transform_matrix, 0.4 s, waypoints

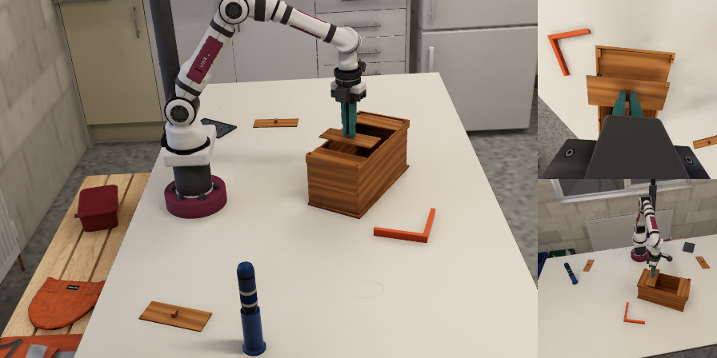R 427 -8 200, 0 -1 -100, -86 51 -1, 7. Camera 363 -1603 975, -8 87 -49, 100 5 -8
matrix: -0.514 -0.858 0.002 0.427 -0.858 0.514 -0.012 -0.008 0.009 -0.008 -1.000 0.200; gripper: 0.007

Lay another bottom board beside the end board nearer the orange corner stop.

matrix: -0.515 -0.857 0.004 0.428 -0.857 0.514 -0.002 0.016 -0.001 -0.005 -1.000 0.181; gripper: 0.000
